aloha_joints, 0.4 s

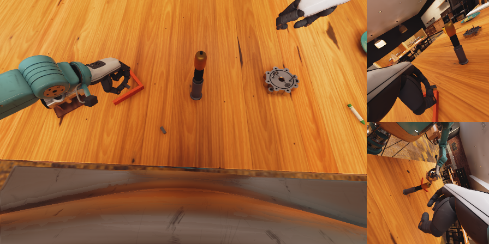R joints 88 57 -77 88 119 -67 -86, 531 -245 283, 35 12 -93, -23 97 3, 10, tips 17 30 107, 18 64 108, 7 44 74. L joints 32 63 -49 122 40 -42 38, 447 203 128, 10 -22 -97, -90 40 -18, 1, tips 18 -34 106, 19 -55 108, 7 -45 63. Torso joints 321. Base. Head 3 66. Camera 122 3 593, 40 2 -92, 4 -100 0
[0.558, 1.097, -0.858, 2.137, 0.693, -0.730, 0.662, 0.01, 0.018, -0.034, 0.106, 0.019, -0.055, 0.108, 0.007, -0.045, 0.063, 1.539, 1.000, -1.339, 1.536, 2.080, -1.177, -1.495, 0.10, 0.017, 0.030, 0.107, 0.018, 0.064, 0.108, 0.007, 0.044, 0.074, 0.321, 0.000, 0.000, 0.000, 0.044, 1.159]

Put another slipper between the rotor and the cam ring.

[0.542, 1.291, -0.820, 2.085, 0.730, -0.600, 0.562, 0.00, 0.019, -0.038, 0.105, 0.020, -0.050, 0.104, 0.007, -0.045, 0.063, 1.540, 1.000, -1.339, 1.537, 2.078, -1.178, -1.492, 0.10, 0.017, 0.029, 0.107, 0.018, 0.064, 0.108, 0.006, 0.044, 0.074, 0.321, 0.000, 0.000, 0.000, 0.044, 1.159]
